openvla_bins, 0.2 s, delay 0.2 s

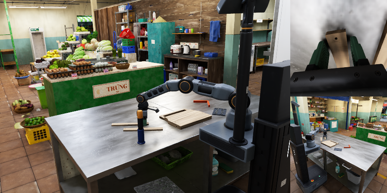R -8 188 1653, 4 96 28, -1 28 -96, 46. Base. Camera 1415, -4 -96 -28

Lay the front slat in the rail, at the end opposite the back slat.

128 128 128 128 128 128 17 128 128 128
